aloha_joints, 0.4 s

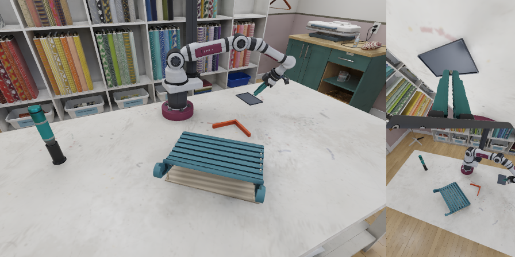R joints -70 71 46 -11 107 153, 64 467 58, -50 -24 -83, 76 -57 -30, 6. Camera 926 -336 564, -75 35 -56, 42 91 0
[-1.230, 1.238, 0.800, -0.193, 1.874, 2.662, 0.08]

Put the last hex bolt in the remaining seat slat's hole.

[-0.989, 1.115, 1.031, 0.130, 1.688, 2.236, 0.00]
